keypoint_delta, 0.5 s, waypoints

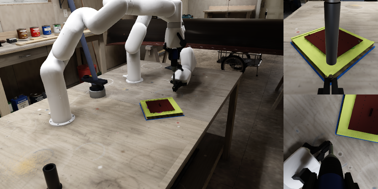R 168 297 1230, 1 100 0, -93 1 -36, 36. L 183 497 1251, -49 35 -80, -85 -1 53, 2. Camera 555, -2 39 92, 100 4 0

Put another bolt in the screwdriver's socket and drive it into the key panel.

R501526501485500495516500506 L501499501503500497495500502
